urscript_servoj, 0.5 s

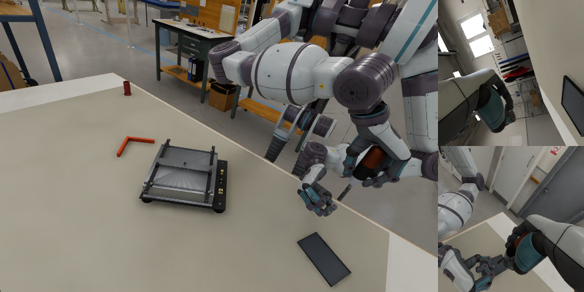R joints 74 9 -70 91 88 -75 -32, 528 258 329, -2 -2 -100, -31 95 -1, 22, tips 22 35 153, 34 76 154, 9 79 154. L joints 12 39 -52 117 -63 -81 17, 532 263 162, 50 85 -16, -86 46 -22, 0, tips 24 -51 133, 28 -65 135, 9 -55 81. Torso joints 570. Base. Camera 1074 167 652, -68 -42 -60, -61 78 15
servoj([1.2844, 0.1488, -1.2237, 1.5860, 1.5277, -1.3123, -0.5672]) # right
rq_move(209) # right
set_thumb([0.022, 0.035, 0.153]) # right
set_index([0.034, 0.076, 0.154]) # right
set_middle([0.009, 0.079, 0.154]) # right
servoj([0.2153, 0.6814, -0.9145, 2.0505, -1.0987, -1.4063, 0.3047]) # left
rq_move(255) # left
set_thumb([0.024, -0.051, 0.133]) # left
set_index([0.028, -0.065, 0.135]) # left
set_middle([0.009, -0.055, 0.081]) # left
set_torso([0.570])
set_base([0.000, 0.000, 0.0000])

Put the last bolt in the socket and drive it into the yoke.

servoj([1.2652, 0.1500, -1.2309, 1.5810, 1.5135, -1.2973, -0.5824]) # right
rq_move(241) # right
set_thumb([0.023, 0.060, 0.145]) # right
set_index([0.032, 0.067, 0.151]) # right
set_middle([0.009, 0.065, 0.148]) # right
servoj([0.2170, 0.6739, -0.9183, 2.0406, -1.1206, -1.4153, 0.3043]) # left
set_thumb([0.024, -0.053, 0.132]) # left
set_index([0.029, -0.063, 0.133]) # left
set_middle([0.009, -0.056, 0.081]) # left
